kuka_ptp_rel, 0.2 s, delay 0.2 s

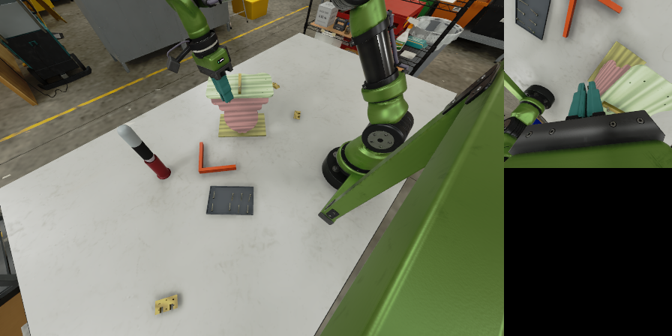R joints -4 36 39 71 -59 117 94, 392 195 973, -22 -15 -96, 98 -6 -21, 6. Camera 28 452 1291, 36 -36 -86, -71 -71 0

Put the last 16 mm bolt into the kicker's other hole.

PTP_REL {A1 -5.62, A2 5.18, A3 -12.56, A4 -11.95, A5 -13.46, A6 15.07, A7 -13.27}
GRIP(5.8)
